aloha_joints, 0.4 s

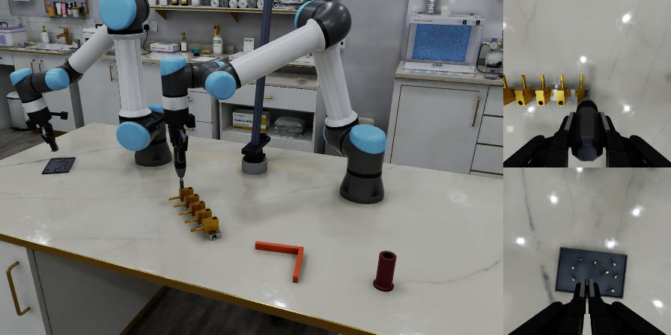R joints -76 1 128 117 95 156, 254 -741 87, -13 19 -97, 79 62 1, 3. L joints 50 19 93 112 90 7, 344 -126 176, -1 0 -100, -67 -74 0, 34. Camera 1453 545 674, -86 -33 -39, -36 93 1
[0.869, 0.332, 1.628, 1.956, 1.567, 0.129, 0.40, -1.332, 0.014, 2.237, 2.036, 1.658, 2.723, 0.03]

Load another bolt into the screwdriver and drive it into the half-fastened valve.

[0.870, 0.327, 1.622, 1.950, 1.567, 0.129, 0.00, -1.259, -0.036, 2.204, 1.909, 1.581, 2.587, 0.00]
